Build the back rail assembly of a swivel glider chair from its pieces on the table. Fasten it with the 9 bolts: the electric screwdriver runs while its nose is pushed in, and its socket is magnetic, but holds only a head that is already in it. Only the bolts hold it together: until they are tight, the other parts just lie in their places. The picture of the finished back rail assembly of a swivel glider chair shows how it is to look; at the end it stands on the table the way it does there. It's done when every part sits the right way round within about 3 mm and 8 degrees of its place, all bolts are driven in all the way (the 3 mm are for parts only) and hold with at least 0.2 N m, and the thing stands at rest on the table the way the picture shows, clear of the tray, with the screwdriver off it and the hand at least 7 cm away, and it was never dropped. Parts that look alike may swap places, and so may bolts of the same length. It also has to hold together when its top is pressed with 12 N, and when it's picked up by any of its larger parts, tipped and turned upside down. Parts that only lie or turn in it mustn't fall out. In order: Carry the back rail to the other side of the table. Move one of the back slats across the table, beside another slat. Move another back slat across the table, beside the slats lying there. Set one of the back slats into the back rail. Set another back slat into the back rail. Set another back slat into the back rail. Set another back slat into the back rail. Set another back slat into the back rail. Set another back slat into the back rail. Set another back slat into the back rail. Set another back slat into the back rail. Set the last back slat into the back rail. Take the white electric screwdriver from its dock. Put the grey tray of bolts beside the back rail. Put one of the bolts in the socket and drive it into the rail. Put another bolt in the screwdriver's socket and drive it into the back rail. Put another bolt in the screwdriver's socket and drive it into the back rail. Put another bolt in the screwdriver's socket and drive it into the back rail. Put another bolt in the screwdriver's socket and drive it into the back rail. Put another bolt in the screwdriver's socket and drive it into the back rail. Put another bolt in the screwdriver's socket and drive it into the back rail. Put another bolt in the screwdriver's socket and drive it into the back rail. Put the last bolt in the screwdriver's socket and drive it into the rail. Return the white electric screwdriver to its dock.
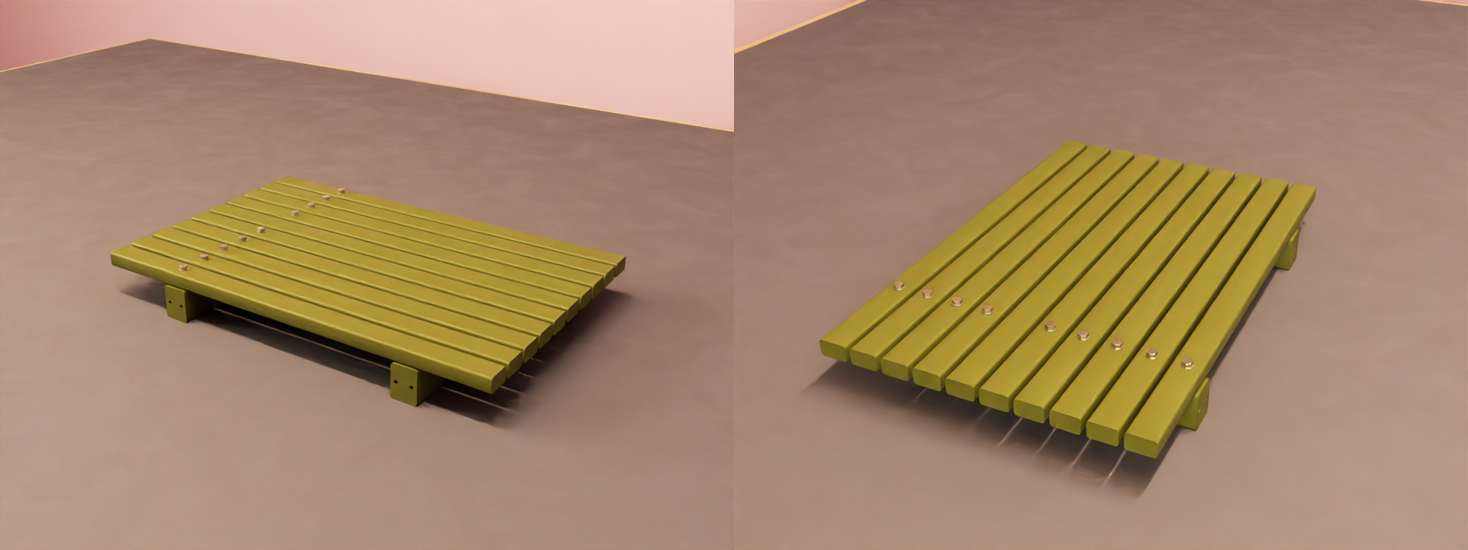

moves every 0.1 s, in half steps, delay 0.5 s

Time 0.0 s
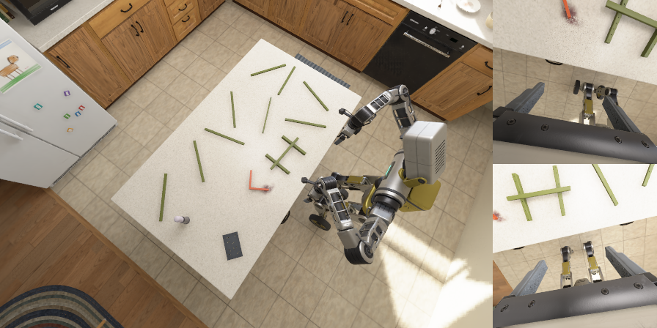C573 R636757370500600500559500581110e694719409 L593776295500600500559500581110e614718226

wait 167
R500502500 L500502500
R500512500 L500512500e500512500
R500528500e500528500 L500528500e500528500
R500540500e500542500 L500540500e500542500
R500542500e500544500 L500542500e500544500
R500536500e501538499 L500536500e500538500
R500520500 L500522500
L500506500
hold
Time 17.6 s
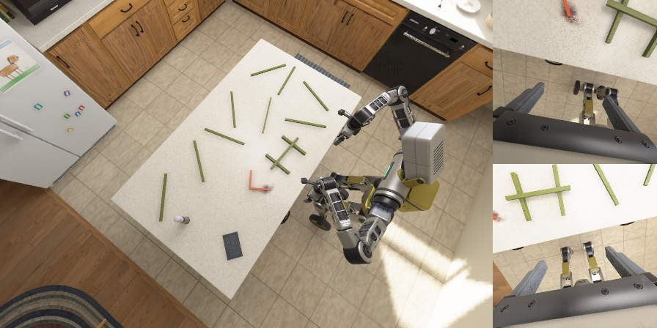C573 R636760370500600500559500581110e694722409 L593779295500600500559500581110e614721226

hold
hold
hold
hold
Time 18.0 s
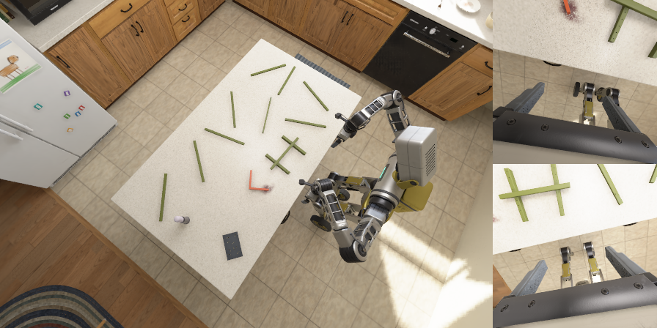C573 R636768370500600500559500581110e694730409 L593787295500600500559500581110e614728226

R497502497 L500500494 B500500508
R489500489500496500500 L500500483500496500500 B500500523
R478500474500490500500 L503500463500490500500 B500500540
R474500464500488500500 L506502449500488500500 B500500554
R476500464500488500500 L509502449500488500500 B500500562
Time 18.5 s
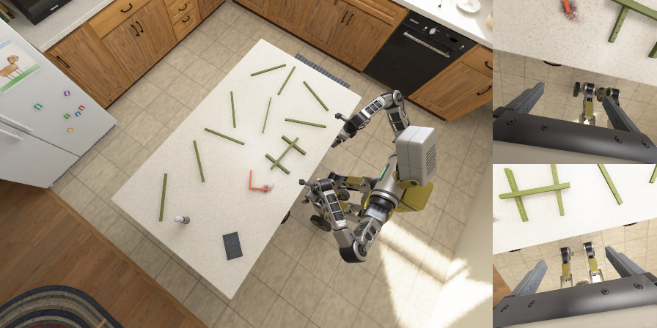C573 R636768370500600500559500581110e694729409 L593787295500600500559500581110e614728226

R482500470500490500500 L509500461500490500500 B500500565
R490500481500494500500 L507500479500494500500 B500500563
R499500496 L501500496 B500500555
R504500513500504500500 L496500513497504500500e491490511 B500500543
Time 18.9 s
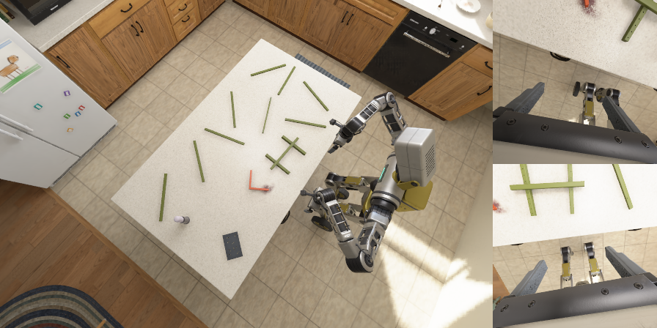C573 R625768356500600500545500589110e678729402 L596787275500600500545500589110e626733209

R508500528499508501500 L487498530499508499500 B500500527
R514500540499510501500 L480500542500510500500 B500500511
R516498543500512500500 L477498548500512500500
R514500537500512500500 L481500541500512500500
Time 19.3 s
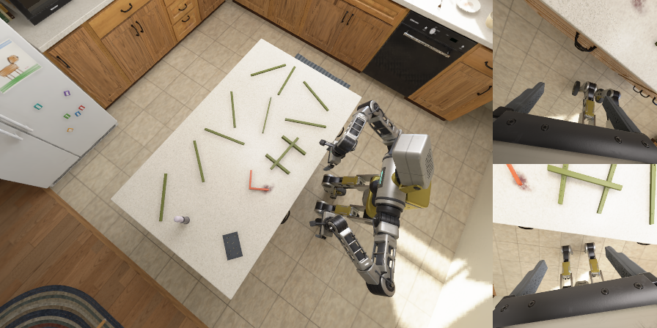C573 R615768334501600500522500597110e658729390 L605787249500600501522499598110e648739191

R507500521 L490500524
R504500507 L496500510500502500500
hold
hold
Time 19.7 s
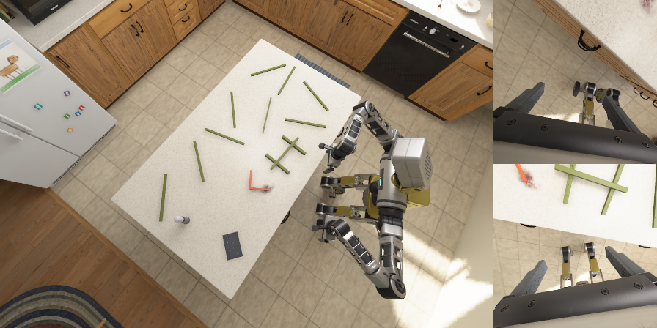C573 R616768336500600499523501597110e656730392 L605787250500600500523500597110e650734192

hold
hold
hold
hold
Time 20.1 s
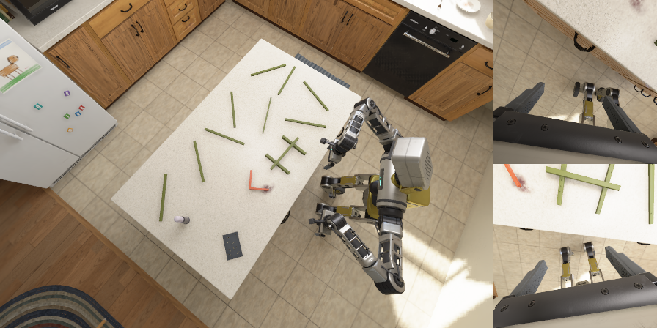C573 R617768340500600499528501596110e659731397 L602787255500600500528500596110e645729198

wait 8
R500502497497502500500
R499504493496504499500
R499506487493506498500
R496508482490508498500e500500500
R496510476487512498500
R495510472486514497500e500500500
R495512466482518495500
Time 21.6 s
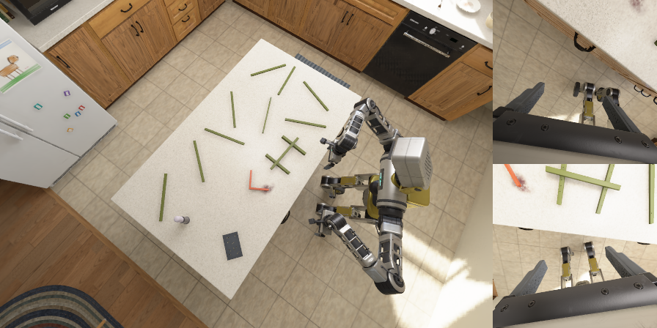C573 R617768340500600498528502596110e658731397 L602787255500600500528500596110e646729197

R493512462477522494500e499504501
R492512457476524493500
R489508455475528491500e499504501
R488508450470532490500e500502500
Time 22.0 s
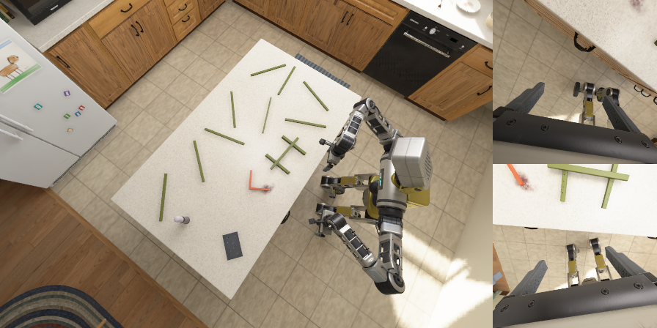C573 R617770335501600490536509593110e658731397 L602787255500600500528500596110e646729197

R485506447468536487500e500504503
R482504447466540483500e497508503
R477500447465544481500e496508501
R470496446462546478500e497510500
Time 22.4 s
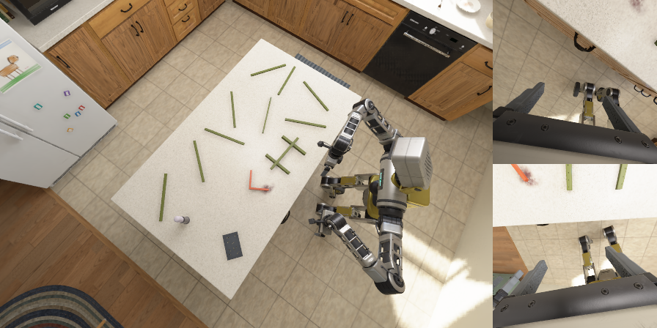C573 R615772328503597476549519585110e657733397 L602787255500600500528500596110e646729197

R464494449461550474500e497510500
R457492453459554473500e496510501
R448488461458558468500e497510503
R440486469455562465500
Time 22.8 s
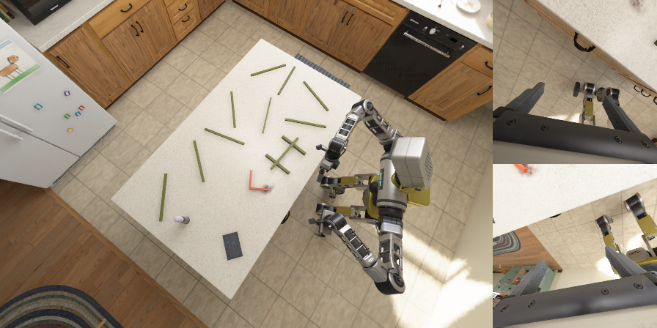C573 R612774316503588453572530562110e657733397 L602787255500600500528500596110e646728197

R430486479454564464500e497512503
R421490493453566460500
R412494507451570458500e496510501
R406498524448574458500
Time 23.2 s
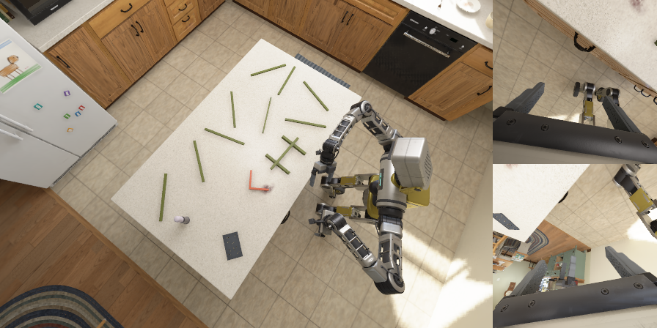C573 R603772304494568427596524515110e655736396 L602787255500600500528500596110e646729197

R402504542447576457500
R400514561445576458500
R403524575445578461500
R410534588447580462500
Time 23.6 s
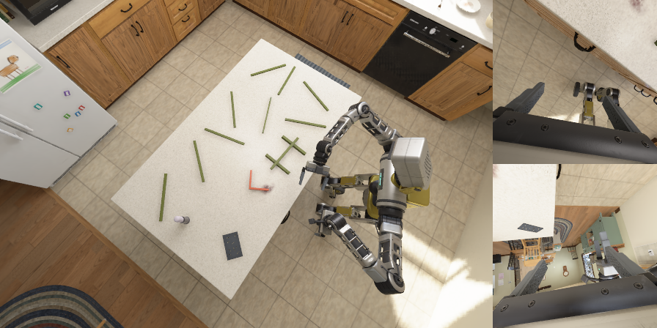C573 R589770300475548416595496470110e655738396 L602787255500600500528500596110e646729197

R422546595450580468500
R436556595454580472500
R452566591459578475500e482508473
R470570587468578478500
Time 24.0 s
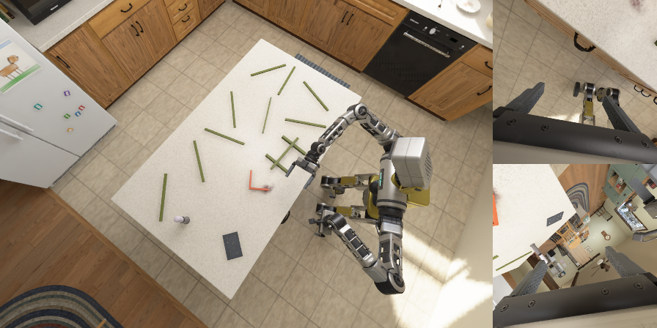C573 R565772311437528428550443435110e653741396 L602787255500600500528500596110e646729197

R490576588476578481500e478506457
R510578591482578484500e479504453
R530574594489580489500e479506453
R551566593496580490500e479508453
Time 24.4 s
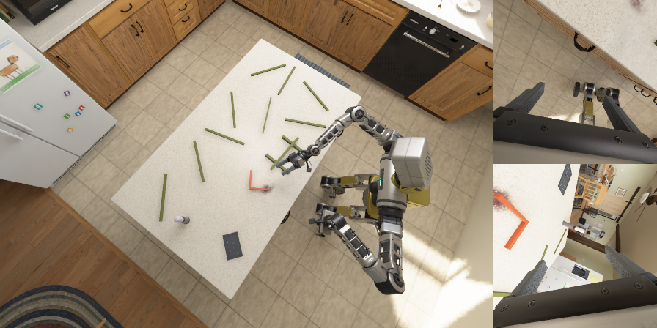C573 R549782331410526465495414449110e650744392 L602787255500600500528500596110e646728197

R569558592497582491500e482508453
R584546592489590500500e485510456
R585534582473596512500e489512466
R570526560457592525500e495510483
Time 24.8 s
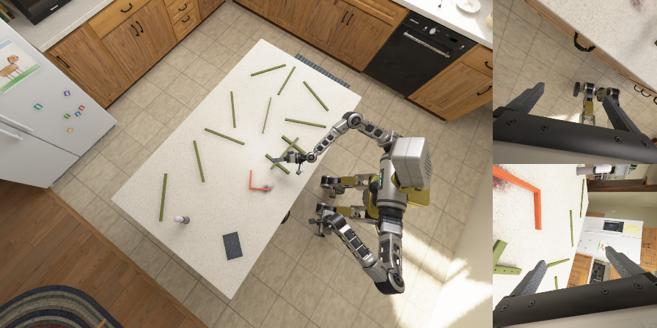C573 R547797349407535508464410475110e647745386 L602787255500600500528500596110e646729197

R547520540447582535500e497508497
R531518526443576542500e501506507
R521518519444574543500e501506513
R517514512447572543500e503504514
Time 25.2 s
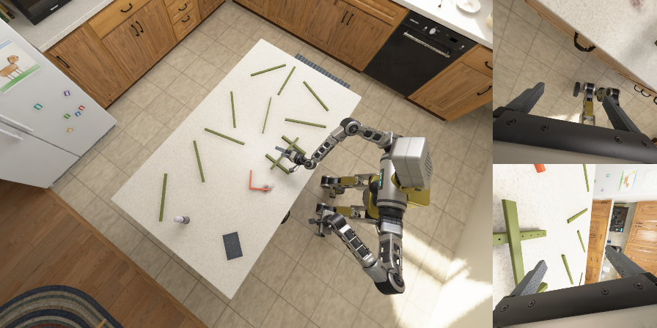C573 R564810372436541564457411514110e643747375 L602787255500600500528500596110e646729197

R514514506451572542500e504502516
R511514503454572539500
R508510500457572536500e504502513
R509510497460570533500
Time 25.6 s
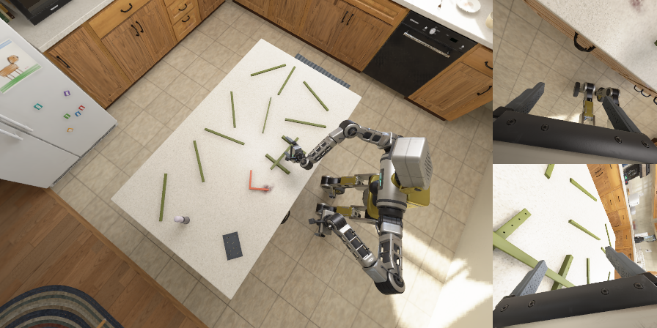C573 R574815380467558575505422563110e643749376 L602787255500600500528500596110e646728197

R506502492463568531500e504500513
R504502493467568526500
R503500492469566522500e503502511
R502500490469562519500
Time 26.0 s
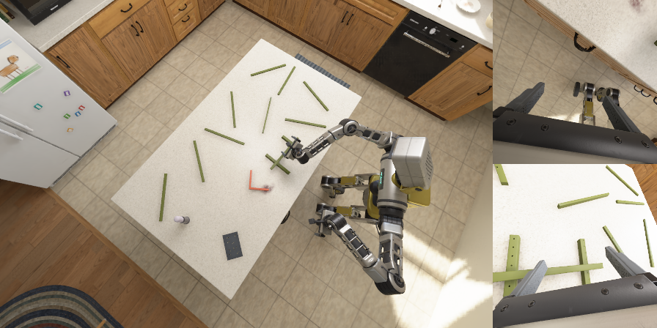C573 R576817381483574565556453568110e643750379 L602787255500600500528500596110e645728197

R499498490471560517500
R499498490474556514500e504502507
R497494489476552512500
R496492490479548510500
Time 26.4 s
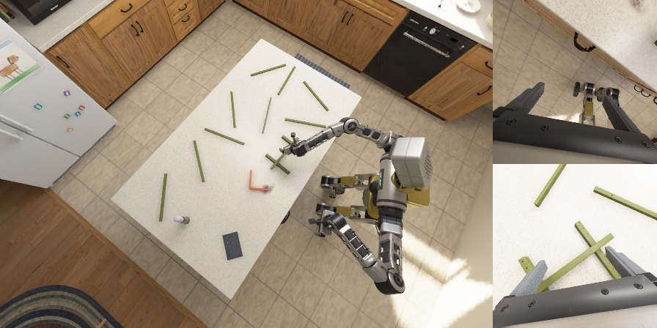C573 R578819380496589545595489530110e644750382 L602787255500600500528500596110e646728197

R496492493482544507500
R496494493483540505500
R496494493483536505500e503496506
R496494493484530504500
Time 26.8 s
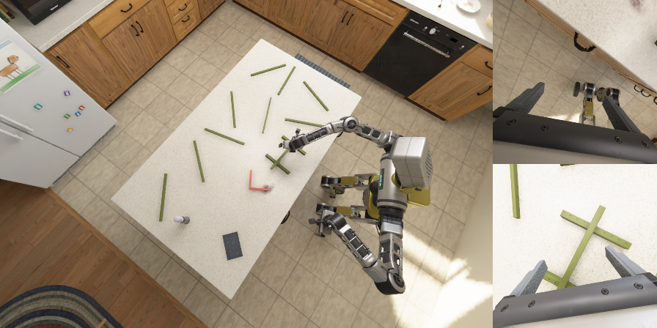C573 R578819378500596528600502492110e645751384 L602787255500600500528500596110e646729197

R496492496489526503500
R497494497490522501500
R497496497493516501500
R497498497494512500500
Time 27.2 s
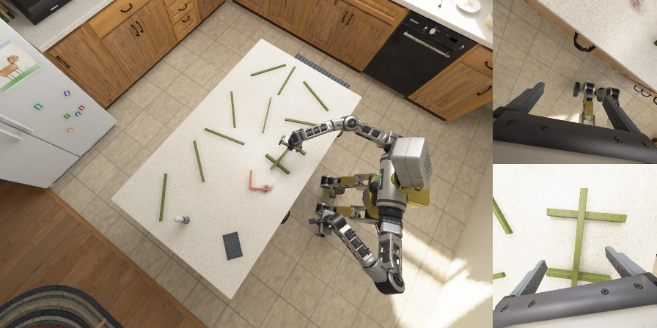C573 R577817376501599513591504458110e646752386 L602787255500600500528500596110e646729197

R499498499497508500500
hold
hold
R500500500
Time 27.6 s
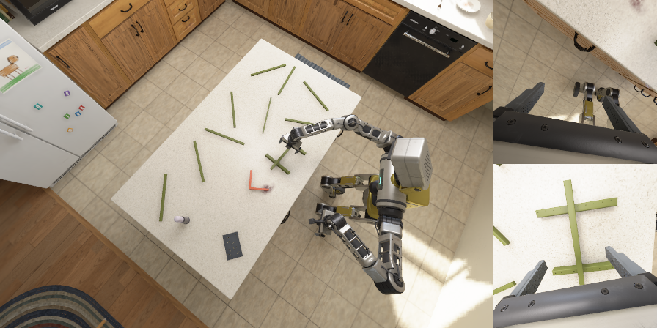C573 R576815375501600502579501438110e646752387 L602787255500600500528500596110e646729197

hold
hold
R500500500499500501460
R500506500499500501460
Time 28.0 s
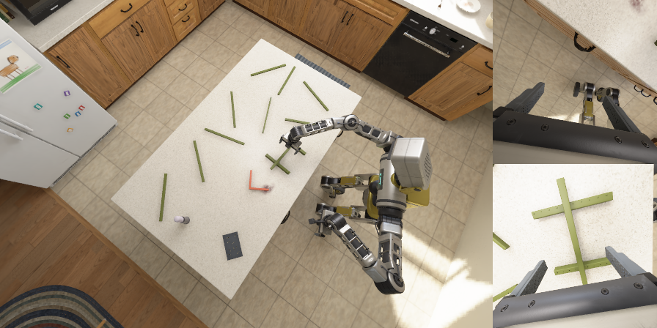C573 R575815374501600500576500435110e646752387 L602787255500600500528500596110e646729197

R500514500500500500465
R500518500
R499516499
R500510500
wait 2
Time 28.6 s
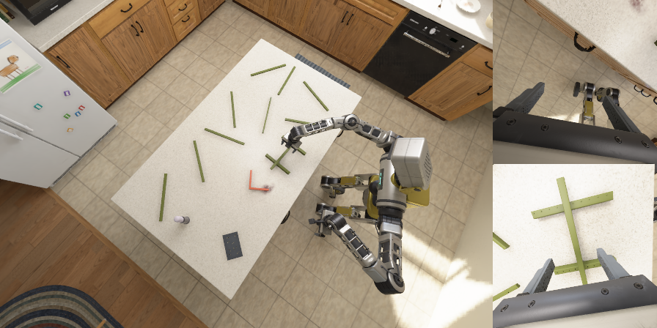C573 R576815374500600500576500435070e646752388 L602787255500600500528500596110e646729197

hold
hold
hold
hold
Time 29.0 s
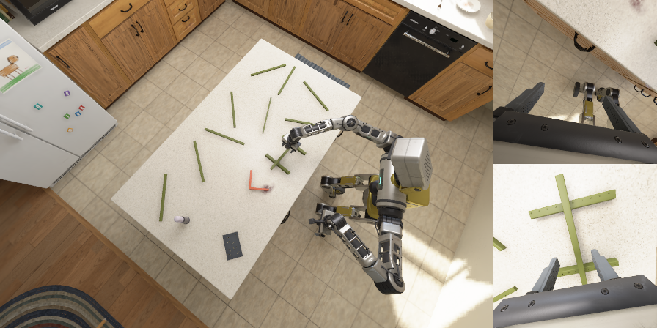C573 R575819374500600500576500435060e646754387 L602787255500600500528500596110e646729197

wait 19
R500500500500500500480
R500514500
R500538500
R500556500
R501560499499502501500
R501556499e497524497
R503548500
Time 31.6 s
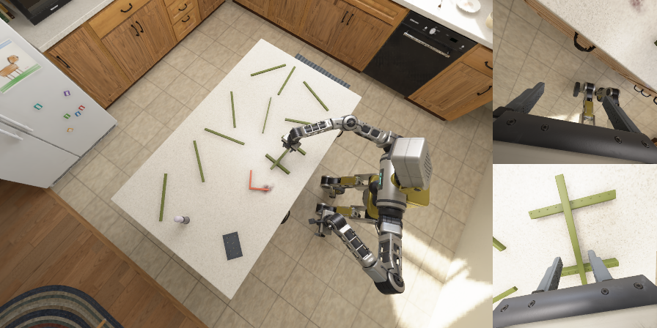C573 R575819374500600500576500435040e646754387 L602787255500600500528500596110e646729197

R501536499
R500526500
R499516499
hold
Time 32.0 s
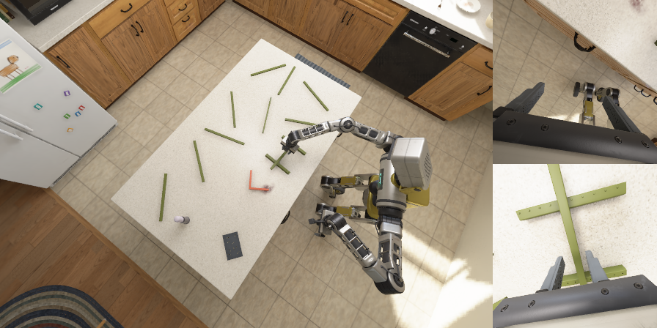C573 R576831374500600499575500434040e645759387 L602787255500600500528500596110e646729197

hold
R499500501500500500460
hold
R500500500
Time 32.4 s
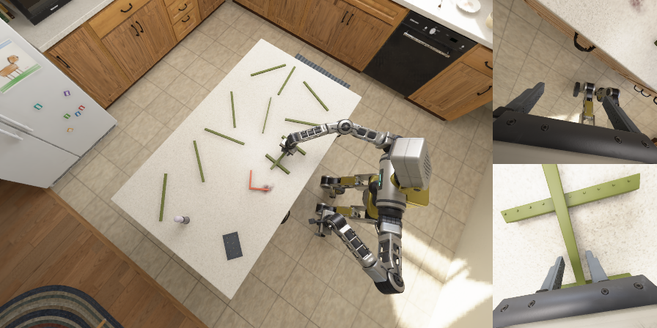C573 R576838374500600499575500434040e645764386 L602787255500600500528500596110e646729198

hold
hold
hold
hold
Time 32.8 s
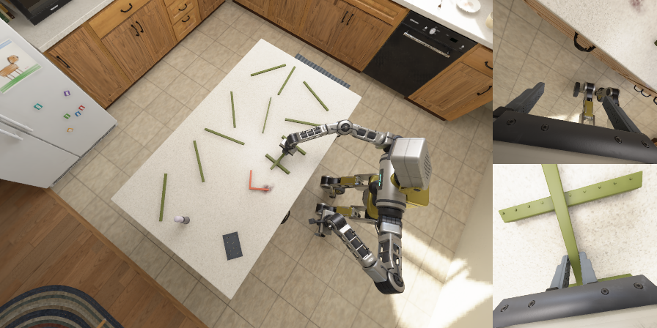C573 R576838374500600499575500434017e645764386 L602787255500600500528500596110e646729198

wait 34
R500498500
R503478500
R507452502500498500500
R520438503500482500500
R535446505500462500500
R552460505500448500500
R566470505500442500500e544460560
R569476505499440499500
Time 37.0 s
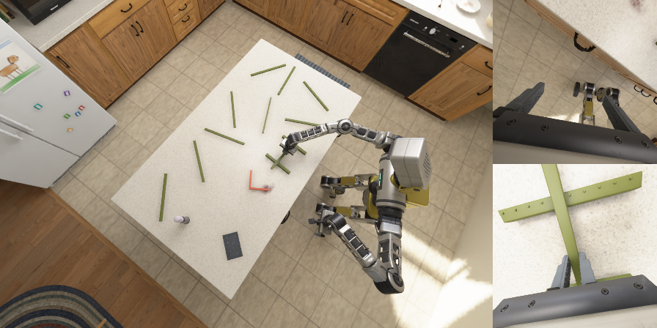C573 R576836374500600500575500434017e645763387 L602787255500600500528500596110e646729198

R568482504499438499500
R565482504499438499500e542478546
R565484504499440499500
R565482504499440499500
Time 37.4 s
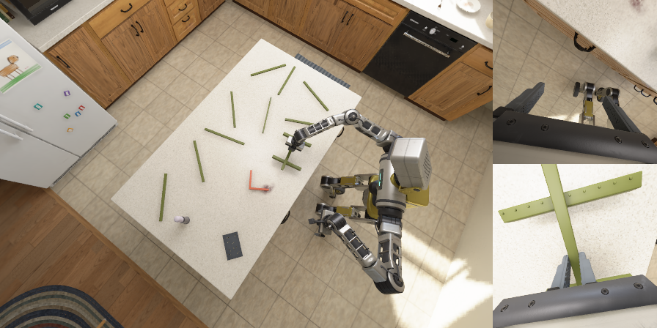C573 R587825375499600501594501466017e653752400 L602787255500600500528500596110e646730198

R566482505499438499500
R562478507499438499500
R561478508500440497500e546488530
R564478508501440499500
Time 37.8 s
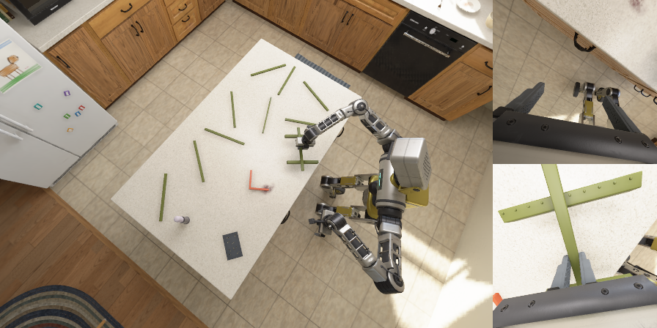C573 R602821377500600500599500513017e663747410 L602787255500600500528500596110e646729198

R565478507500440500500
R562480504499444499500
R557482501500448497500
R548484501500456497500e535494513
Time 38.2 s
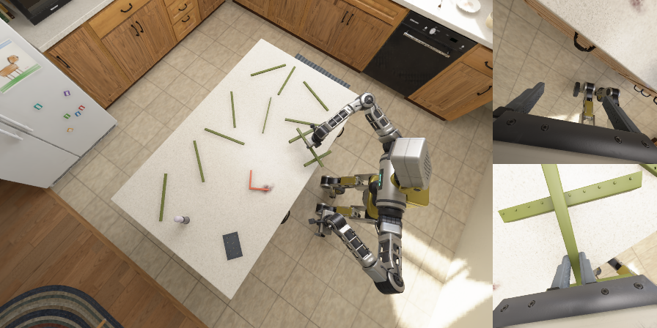C573 R614817378500600500585500552017e671746417 L602787255500600500528500596110e646729198

R540486501499464499500
R530488502500472500500
R521492502500480500500
R511494500500490497500
